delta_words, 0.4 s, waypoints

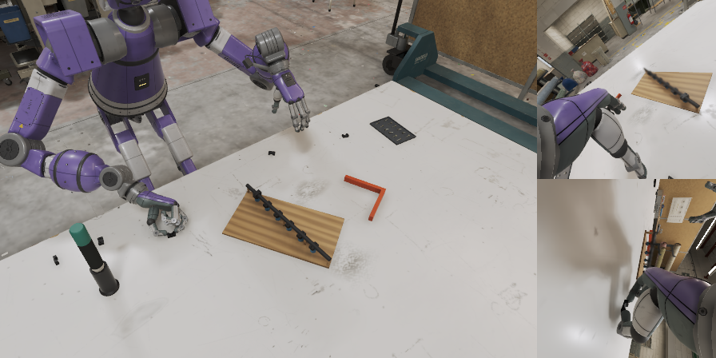R -265 830 638, 30 53 -79, 93 1 36, 9, tips 17 30 106, 18 64 107, 6 44 63, -10 42 56. L 58 648 941, 0 100 0, -61 0 80, 96, tips 15 12 123, 21 -106 124, 4 -106 125, -13 -107 122. Base. Camera 1596, 0 69 72, 100 -1 0

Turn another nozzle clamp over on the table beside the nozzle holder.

R up 3 near 1 close 9t501506498i501494498m500500499r500500500 L right 0 B500500500
